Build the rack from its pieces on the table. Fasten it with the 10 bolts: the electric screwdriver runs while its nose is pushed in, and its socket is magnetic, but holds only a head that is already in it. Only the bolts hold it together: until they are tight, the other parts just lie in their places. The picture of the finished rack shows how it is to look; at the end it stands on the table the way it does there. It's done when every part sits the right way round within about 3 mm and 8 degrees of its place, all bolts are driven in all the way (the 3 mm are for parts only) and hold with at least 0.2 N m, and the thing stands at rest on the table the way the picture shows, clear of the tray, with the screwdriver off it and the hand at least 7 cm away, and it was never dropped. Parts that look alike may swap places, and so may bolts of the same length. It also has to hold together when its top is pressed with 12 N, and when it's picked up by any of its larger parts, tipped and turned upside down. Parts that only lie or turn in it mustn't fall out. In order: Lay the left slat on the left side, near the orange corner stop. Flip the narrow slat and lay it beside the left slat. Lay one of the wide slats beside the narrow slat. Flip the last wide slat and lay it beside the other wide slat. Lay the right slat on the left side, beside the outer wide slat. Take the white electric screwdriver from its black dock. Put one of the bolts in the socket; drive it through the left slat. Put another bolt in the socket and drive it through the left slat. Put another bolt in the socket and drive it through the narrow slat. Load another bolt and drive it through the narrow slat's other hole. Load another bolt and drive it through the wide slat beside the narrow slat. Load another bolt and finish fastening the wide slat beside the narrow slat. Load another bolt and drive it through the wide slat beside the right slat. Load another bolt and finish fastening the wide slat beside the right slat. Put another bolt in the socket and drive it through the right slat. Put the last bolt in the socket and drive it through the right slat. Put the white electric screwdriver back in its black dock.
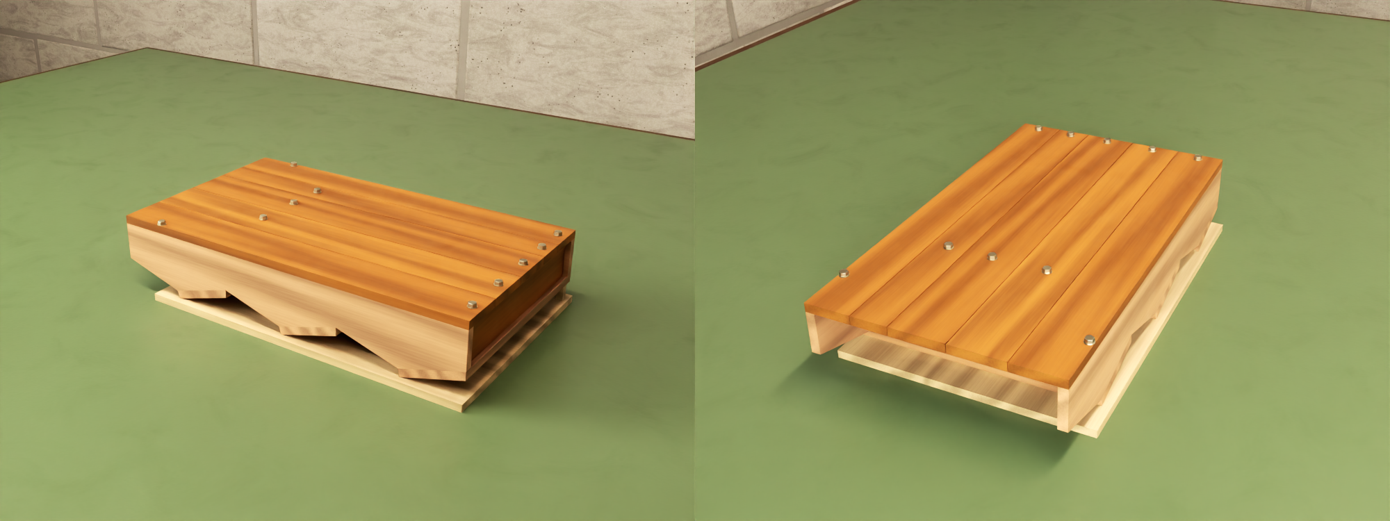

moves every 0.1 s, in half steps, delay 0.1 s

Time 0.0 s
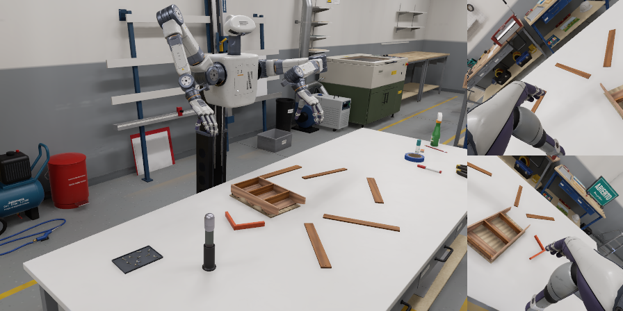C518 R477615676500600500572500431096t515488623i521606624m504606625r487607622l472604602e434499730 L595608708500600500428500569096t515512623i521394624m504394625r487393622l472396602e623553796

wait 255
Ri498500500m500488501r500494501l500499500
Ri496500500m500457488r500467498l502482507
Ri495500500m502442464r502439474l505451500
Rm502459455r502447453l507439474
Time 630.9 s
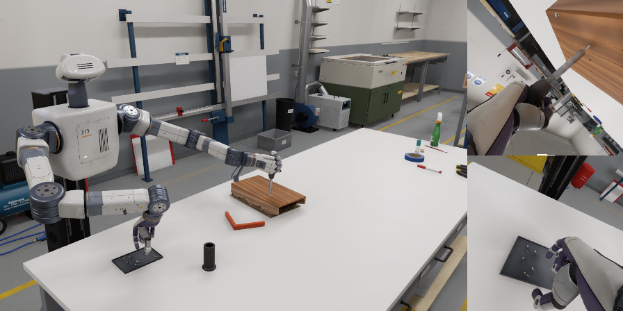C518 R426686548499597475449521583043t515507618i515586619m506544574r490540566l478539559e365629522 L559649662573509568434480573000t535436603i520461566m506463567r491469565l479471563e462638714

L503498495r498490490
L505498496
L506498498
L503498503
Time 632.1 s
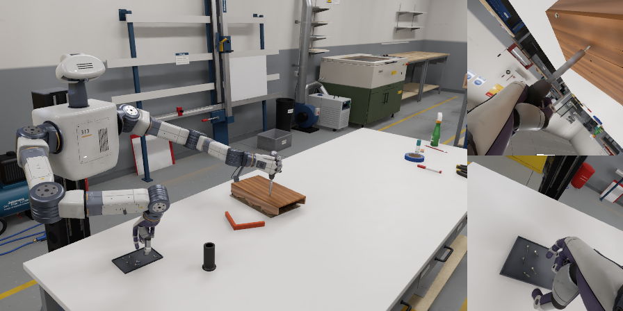C518 R426686548499597475449521583043t515507618i515586619m506544574r490540566l478539559e365629522 L559649662573509568434480573000t535436603i520461566m505463567r491469565l478470563e462638714

hold
hold
hold
hold
hold
Lm500492493
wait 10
L500498500498500501500i501494492
hold
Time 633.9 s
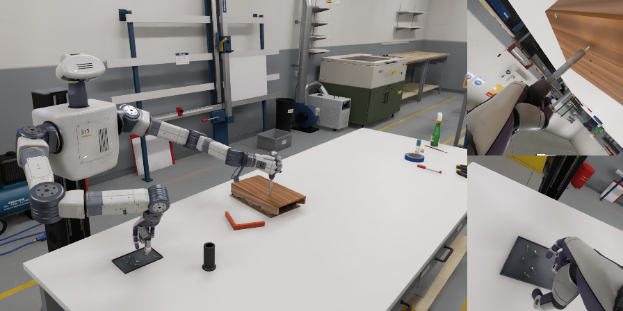C518 R426686548499597475449521583043t515507618i515586619m506544574r490540566l478539559e365629522 L559649662573509568435480573000t535436603i520461566m505463567r491469565l478471563e462638714

hold
hold
hold
hold
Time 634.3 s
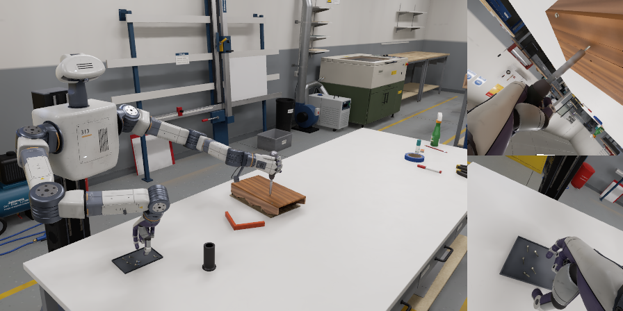C518 R426686548499597475449521583043t515507618i515586619m506544574r490540566l478539559e365629522 L559649662573509568435480573000t535436603i520461566m505463567r491469565l478471563e462638714

Lm500492493
Li500494492
hold
hold
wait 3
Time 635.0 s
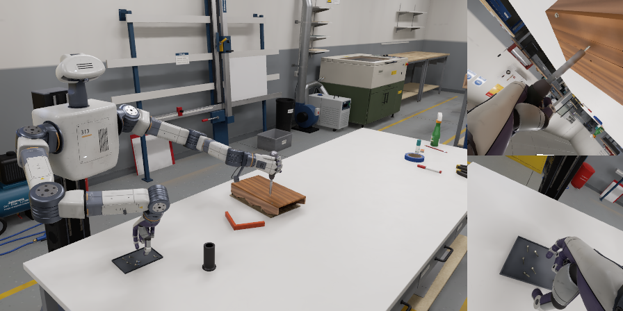C518 R426686548499597475449521583043t515507618i515586619m506544574r490540566l478539559e365629522 L559649662573509568435480573000t535436603i520461566m506463567r491469565l478471563e462638714

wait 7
Lr499490489
hold
hold
hold
hold
Ll500488485
Lr498490490
hold
